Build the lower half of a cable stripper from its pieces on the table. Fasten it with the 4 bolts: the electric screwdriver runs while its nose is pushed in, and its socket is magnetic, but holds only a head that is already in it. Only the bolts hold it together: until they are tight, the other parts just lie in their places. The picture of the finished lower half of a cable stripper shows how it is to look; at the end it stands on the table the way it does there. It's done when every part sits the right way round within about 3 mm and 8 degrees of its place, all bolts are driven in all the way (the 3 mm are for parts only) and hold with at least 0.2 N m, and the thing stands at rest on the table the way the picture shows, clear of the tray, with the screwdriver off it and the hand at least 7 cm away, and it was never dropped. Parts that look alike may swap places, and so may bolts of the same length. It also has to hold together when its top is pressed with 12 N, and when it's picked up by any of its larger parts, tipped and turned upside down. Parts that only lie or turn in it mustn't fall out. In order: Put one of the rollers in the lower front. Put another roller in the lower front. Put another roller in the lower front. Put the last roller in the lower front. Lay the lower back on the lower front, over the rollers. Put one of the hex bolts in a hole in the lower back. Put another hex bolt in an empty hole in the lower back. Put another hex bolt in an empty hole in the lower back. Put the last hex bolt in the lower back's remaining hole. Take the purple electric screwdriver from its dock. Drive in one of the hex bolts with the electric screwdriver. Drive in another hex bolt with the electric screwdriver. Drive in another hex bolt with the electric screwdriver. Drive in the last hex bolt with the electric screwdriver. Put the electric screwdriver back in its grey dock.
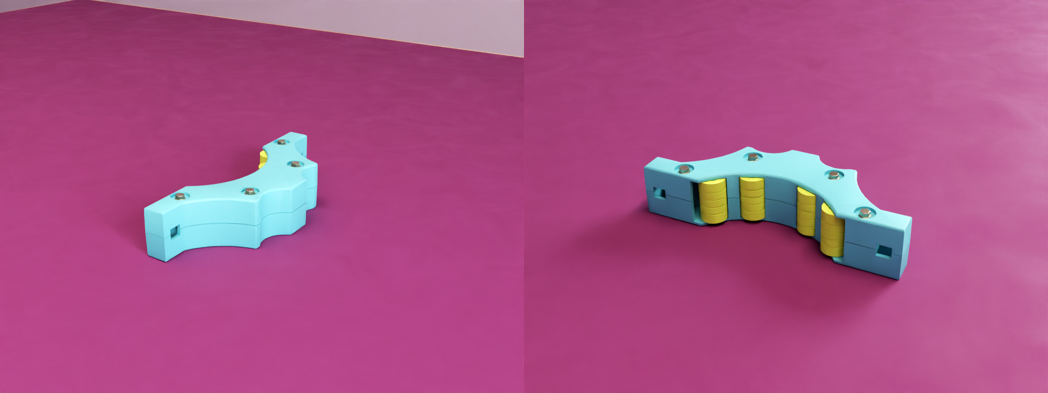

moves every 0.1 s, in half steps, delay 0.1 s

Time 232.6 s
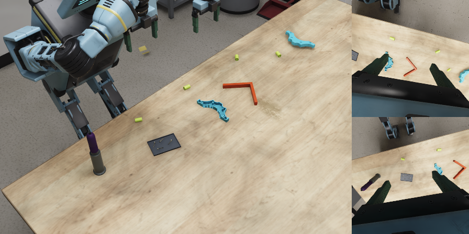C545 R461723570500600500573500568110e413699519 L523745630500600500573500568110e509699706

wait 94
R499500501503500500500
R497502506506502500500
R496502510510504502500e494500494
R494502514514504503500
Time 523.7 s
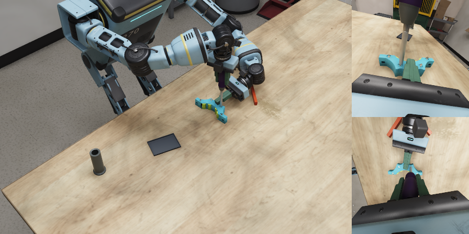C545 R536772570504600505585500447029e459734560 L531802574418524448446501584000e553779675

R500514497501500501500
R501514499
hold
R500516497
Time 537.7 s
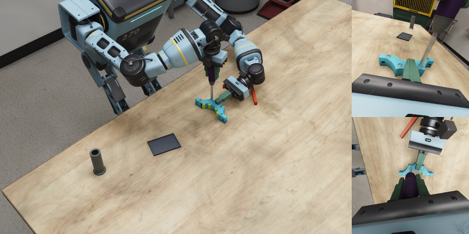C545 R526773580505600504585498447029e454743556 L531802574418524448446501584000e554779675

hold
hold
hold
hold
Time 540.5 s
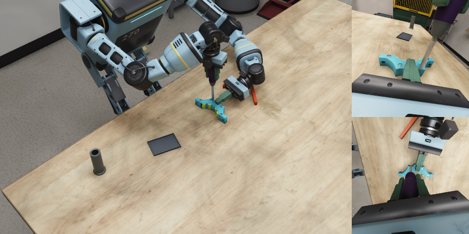C545 R527774580506600506585498447029e456754561 L531802574418524448446501584000e554780675

R496516499
hold
hold
hold
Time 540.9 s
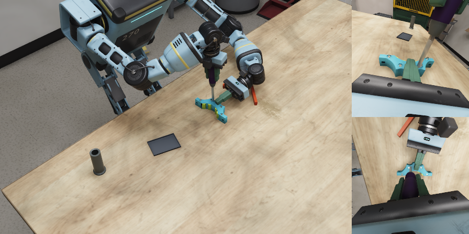C545 R527774579506600503585496447029e456753561 L531802573418524448446501584000e554780675

hold
hold
hold
hold
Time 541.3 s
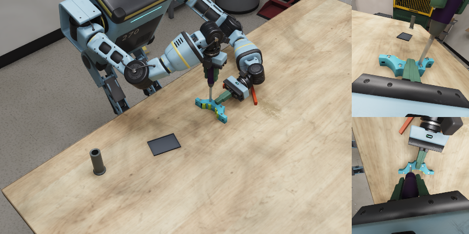C545 R526774579502600503585500447029e457752561 L531802573418525448446501584000e554780675

hold
hold
hold
hold
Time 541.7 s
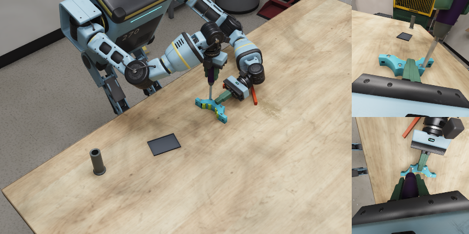C545 R526774581503600508585502448029e457753562 L531802574418524448446501584000e554780676

R496518490 L500532503
R494516494
hold
R496518501
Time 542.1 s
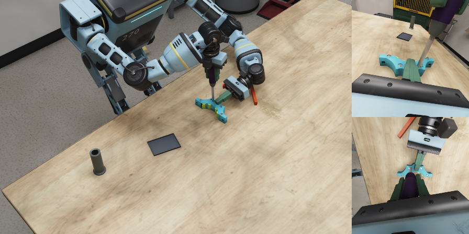C545 R527775580507600504585496447029e456754560 L531802574418524448446501584000e554780675

hold
hold
hold
R507516501
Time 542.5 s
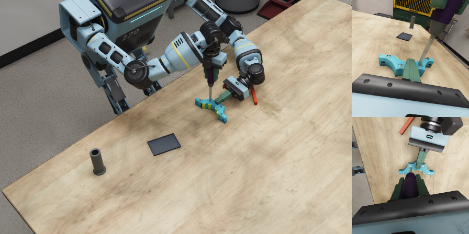C545 R526775580502600504585500447029e457753561 L531802574418524448446502584000e554780675

hold
hold
hold
hold
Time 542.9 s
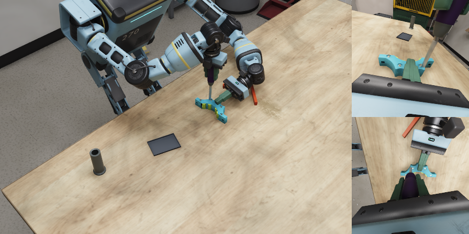C545 R526775581502600508585502448029e457753562 L531802574418524448446502584000e554780676

hold
hold
hold
R496518501
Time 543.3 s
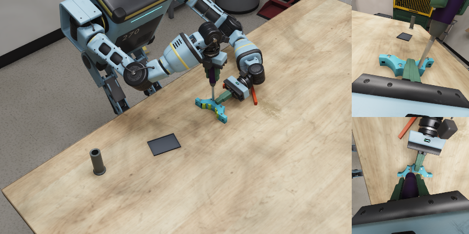C545 R527775580507600504585496447029e456754560 L531802574418524448446501584000e554780675

hold
R503516506
R506516503
hold
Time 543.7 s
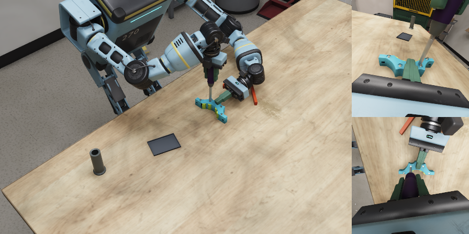C545 R526775580502600504585501447029e457753561 L531802574418524448446502584000e554780675

R509514497
hold
hold
hold
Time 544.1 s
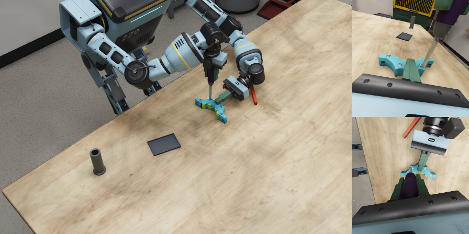C545 R527775582504600509585501448029e457754561 L531802574418524448446502584000e554780676

hold
hold
hold
hold
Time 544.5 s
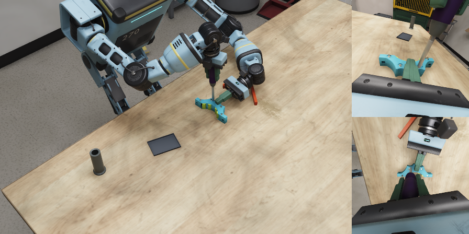C545 R527775579507600504585496447029e456754560 L531802574418524448446501584000e554780675

hold
hold
R506512503
R508508500
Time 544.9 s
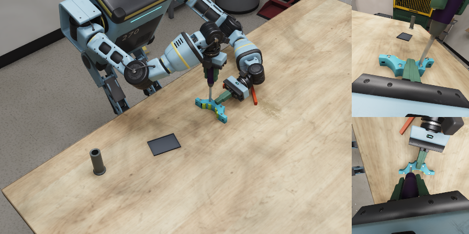C545 R525775580502600504585501447029e457753561 L531802573418524448446502584000e554780675

R509504497e494494491
R509498497
R509492494e493484487
R509486494
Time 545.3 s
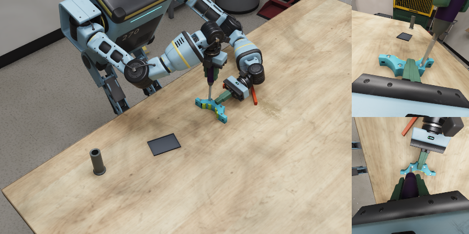C545 R526774580501600506585503447029e457750560 L531802574418524448446502584000e554780675

R507480496e496478490
R506478500
R504476496e497474491
R504480487e494470489
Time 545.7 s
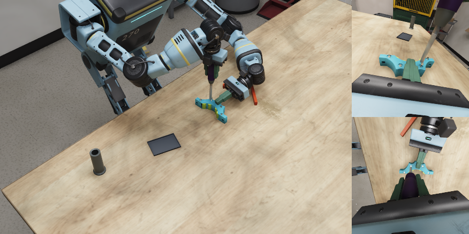C545 R526770580503600505585500447029e457747559 L531802573418524448446501584000e554780675

R502480476e492466486
R502482467e489464483
R500486463e486464483
R500492463e486468486
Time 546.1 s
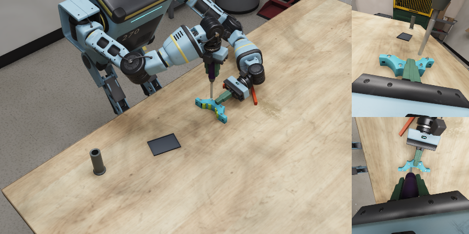C545 R526765575503600505585500447029e454738555 L531802573418524448446501584000e554780675

R502496470e489474489
R502502482 L499530504
R501500490
hold
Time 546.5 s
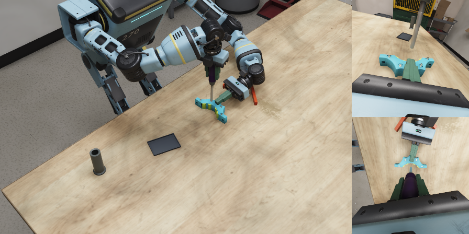C545 R526765569503600506585500447029e452735554 L531802574418524448446501584000e554780676

hold
hold
hold
hold
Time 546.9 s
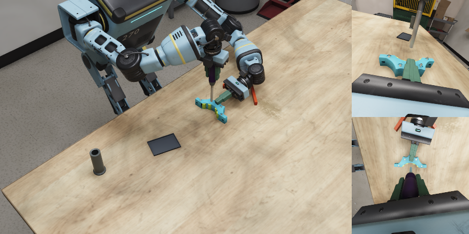C545 R526764569503600505585500447029e452735554 L531802574418524448446501584000e554780676

hold
hold
hold
hold
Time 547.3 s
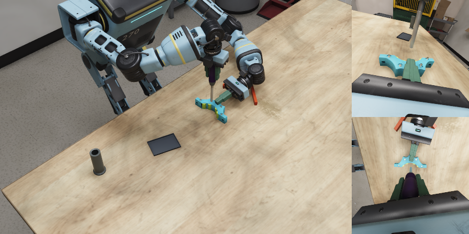C545 R526764569503600505585500447029e452735554 L531802574418524448446501584000e554780676

hold
hold
hold
hold
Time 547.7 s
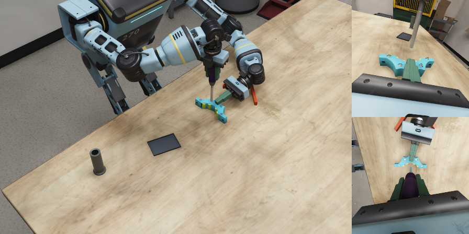C545 R526765569503600505585500447029e452735554 L531802574418524448446501584000e554780676

R501500501e499492499
R501500510
R501500518501500499500e499488499
R504504527e499484499
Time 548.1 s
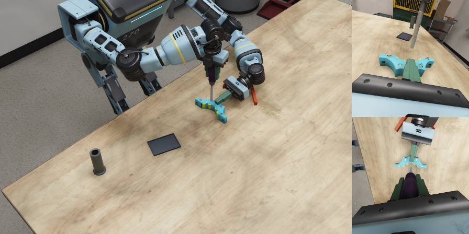C545 R526765571503600506585500447029e452733553 L531802574418524448446501584000e554779675

R504508530e500480500
R504512533503500500500e501486501
R504510527
R501514518
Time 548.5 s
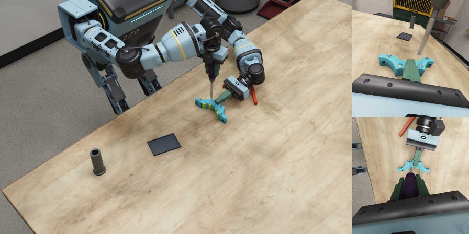C545 R527766578504600507585500447029e453731554 L531802574418524448446501584000e554780676

R501512507
R501510501
R501508499
R501504499
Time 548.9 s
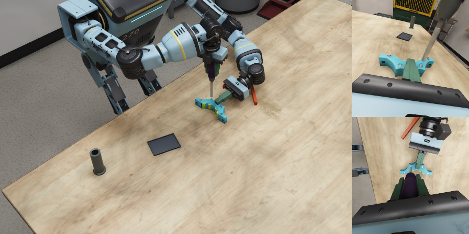C545 R526768580504600507585500447029e453732554 L531802574418524448446501584000e554780676

hold
hold
hold
L500530503
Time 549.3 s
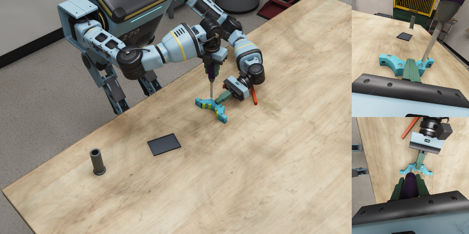C545 R526769580504600507585500447029e453732554 L531802574418524448446501584000e554780676

hold
hold
hold
hold
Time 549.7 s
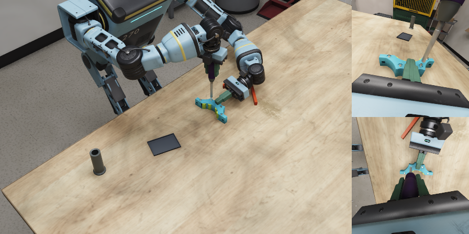C545 R526769580504600507585500447029e453732554 L531802574418524448446501584000e554780675

hold
hold
hold
hold
hold
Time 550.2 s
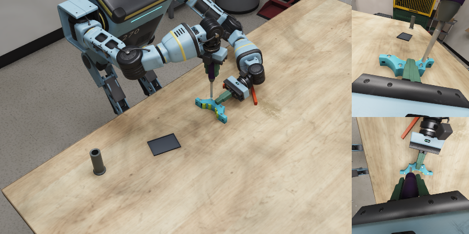C545 R526769580504600507585500447029e453732554 L531802573418524448446501584000e554780675

hold
hold
hold
hold
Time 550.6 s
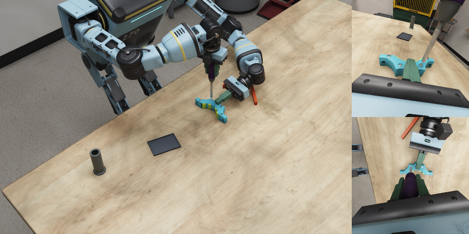C545 R526769580504600507585500447029e453732554 L531802573418524448446501584000e554780675

R501504499
R504510499
R503512497
R501510499
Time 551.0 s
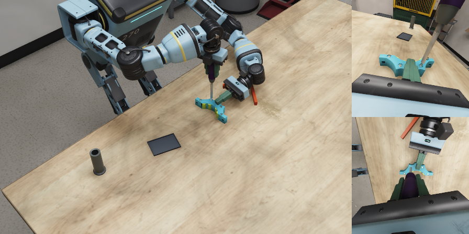C545 R527770580504600507585500447029e453733554 L531802573418524448446501584000e554780675

R501510499
R501512499
R501514499
R503516497
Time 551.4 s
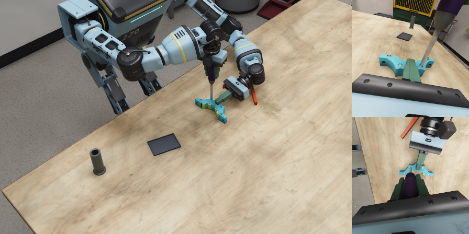C545 R526772580504600507585500447029e453734554 L531802573418524448446501584000e554780675

R503514497
R501510499
R501512499
hold
